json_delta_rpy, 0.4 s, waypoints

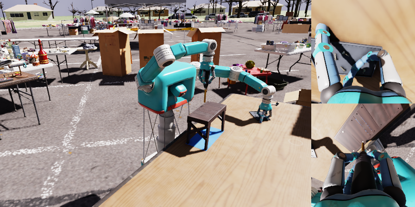R 379 -55 344, 0 -1 -100, -98 -17 0, 28, tips 0 -20 122, 20 0 123, 0 21 122, -20 0 122. L 592 410 1, 0 0 -100, 99 15 0, 0, tips 0 5 110, 89 0 114, 0 -6 110, -90 0 114. Base. Camera 1070 -1144 722, -67 64 -38, 70 71 -2

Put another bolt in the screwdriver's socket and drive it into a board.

{"right": {"position": {"x": -0.1, "y": 0.1, "z": 1.5}, "grip": 0.10, "thumb": {"thumb_x": 1.0, "thumb_y": 23.0, "thumb_z": -14.0}, "index": {"index_x": -34.0, "index_y": -2.0, "index_z": -24.0}, "middle": {"middle_x": 6.0, "middle_y": -31.0, "middle_z": -20.0}, "ring": {"ring_x": 27.0, "ring_y": -3.0, "ring_z": -17.0}}, "left": {"position": {"x": -0.7, "y": -0.7, "z": 14.2}, "rotation": {"roll": 0.1, "pitch": 0.0, "yaw": 0.0}, "thumb": {"thumb_x": 0.0, "thumb_y": -4.1, "thumb_z": -2.0}, "index": {"index_x": -6.3, "index_y": 0.0, "index_z": 4.4}, "middle": {"middle_x": 0.0, "middle_y": 6.2, "middle_z": -4.0}, "ring": {"ring_x": 6.0, "ring_y": 0.0, "ring_z": 4.4}}}
